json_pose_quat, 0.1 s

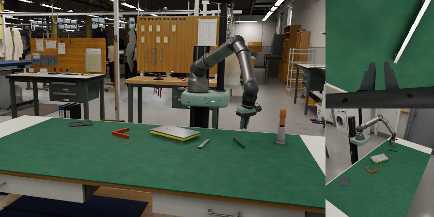R 477 322 82, -15 -12 -98, 69 -73 -2, 15. Base. Camera 2297 287 532, -95 -23 -20, -24 97 1
{"arm": {"position": [0.477, 0.322, 0.082], "rotation": [0.027, 0.924, 0.369, -0.094], "gripper": 0.015}, "base": [0.000, 0.000, 0.000]}

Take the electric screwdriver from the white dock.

{"arm": {"position": [0.477, 0.337, 0.095], "rotation": [0.022, 0.910, 0.406, -0.085], "gripper": 0.023}}
